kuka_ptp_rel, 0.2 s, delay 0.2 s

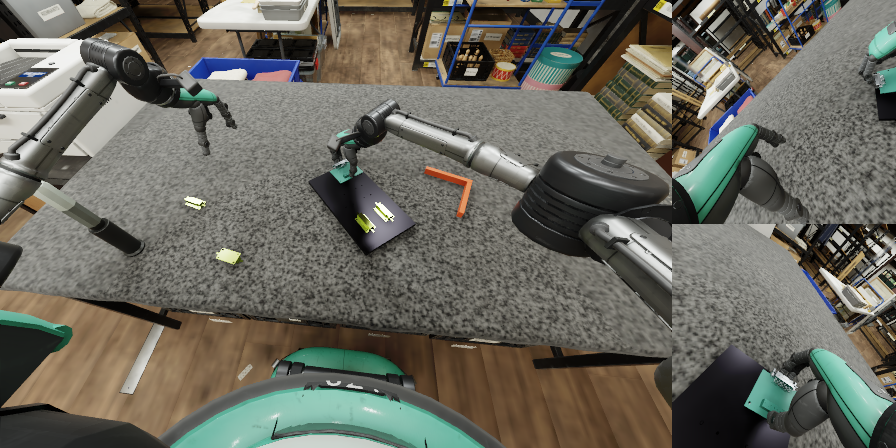R joints 80 10 -86 55 68 -45 10, 646 42 41, 0 -2 -100, 78 63 -1, 50, tips 15 14 125, 24 79 125, 7 79 125, -10 43 56, -21 42 50. L joints 50 57 -30 92 60 -70 8, 595 348 162, 0 0 -100, -98 18 0, 95, tips 15 9 124, 23 -101 126, 6 -103 125, -10 -40 66, -21 -39 60. Torso joints 231. Base. Camera 136 8 509, 55 7 -83, 10 -99 -1

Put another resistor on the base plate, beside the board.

R: PTP_REL {A1 -0.01, A2 -0.03, A3 0.01, A4 -0.06, A5 0.02, A6 0.00, A7 -0.04}
R: GRIP(63.1)
R: SET_thumb({thumb_x 0.0, thumb_y -4.4, thumb_z 0.0})
R: SET_index({index_x 0.0, index_y 4.6, index_z 0.0})
R: SET_middle({middle_x 0.0, middle_y 4.6, middle_z 0.0})
R: SET_ring({ring_x 0.3, ring_y -1.4, ring_z 4.2})
R: SET_little({little_x -0.3, little_y -1.1, little_z 3.3})
L: GRIP(95.3)
